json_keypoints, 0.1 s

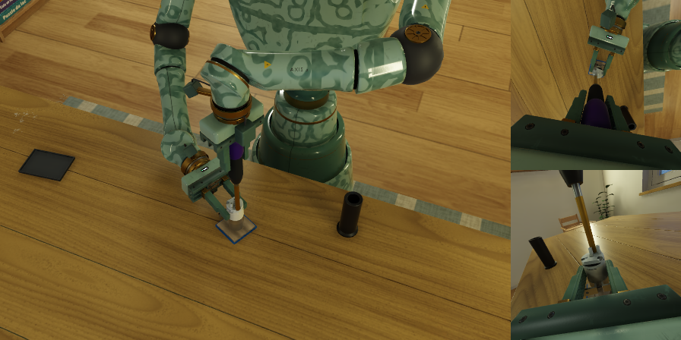R 471 -17 64, 49 86 -14, 87 -50 0, 35. L 482 -2 247, 0 -1 -100, -90 44 -1, 35. Base. Camera 1075 285 989, -60 -25 -76, -37 93 -1
{"right": {"points": [411.8, -120.3, 81.2, 446.5, -3.3, 64.2, 494.7, -30.8, 64.3]}, "left": {"points": [481.9, -0.6, 366.7, 457.6, 10.3, 246.5, 506.6, -13.7, 246.8]}, "base": [0.0, 0.0, 0.000]}

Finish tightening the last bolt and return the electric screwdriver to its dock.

{"right": {"points": [413.0, -121.0, 81.5, 449.4, -4.9, 64.5, 495.3, -31.4, 64.7]}, "left": {"points": [481.4, -1.3, 359.9, 461.1, 6.6, 239.8, 501.2, -13.1, 240.0]}}
